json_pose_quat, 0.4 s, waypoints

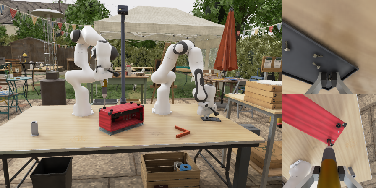R 440 -150 1086, 1 2 -100, 91 -40 1, 34. L 278 688 776, -6 -2 -100, 41 -91 0, 9. Camera 1767 -81 1281, -97 14 -19, 13 99 2
{"right": {"position": [0.440, -0.150, 1.086], "rotation": [0.003, -0.838, -0.546, -0.011], "gripper": 0.034}, "left": {"position": [0.278, 0.688, 0.776], "rotation": [0.006, 0.978, 0.208, -0.031], "gripper": 0.009}}

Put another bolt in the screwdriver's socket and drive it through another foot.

{"right": {"position": [0.439, -0.150, 1.081], "rotation": [0.007, -0.838, -0.546, -0.012], "gripper": 0.024}, "left": {"position": [0.278, 0.688, 0.775], "gripper": 0.006}}
